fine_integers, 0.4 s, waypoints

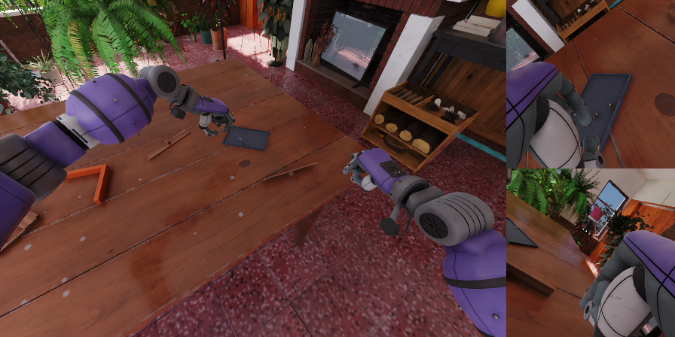R 551 -148 77, 48 27 -84, 73 42 54, 0, tips 21 44 81, 17 48 125, 7 44 75, -10 40 66. L 625 223 72, 4 -5 -100, -72 69 -6, 5, tips 17 -33 107, 18 -62 108, 6 -44 74, -10 -40 66. Base. Head 13 50. Camera 181 17 475, 63 14 -77, 22 -97 0
55093,-14788,7671,13891,23877,7043,0,2071,4423,8061,1717,4784,12454,657,4363,7451,-987,3994,6566,62455,22292,7235,-12185,28744,-909,472,1727,-3293,10667,1829,-6159,10822,635,-4371,7398,-996,-4010,6621,0,0,0,2253,8740

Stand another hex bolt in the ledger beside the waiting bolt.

55093,-14794,7651,13895,23881,7049,0,2069,4438,8067,1717,4748,12456,658,4366,7372,-989,3994,6574,65501,22546,7691,-8814,29839,-1268,485,1736,-3331,10668,1827,-6157,10821,634,-4376,7414,-998,-4009,6631,-6,14,1,2226,8740
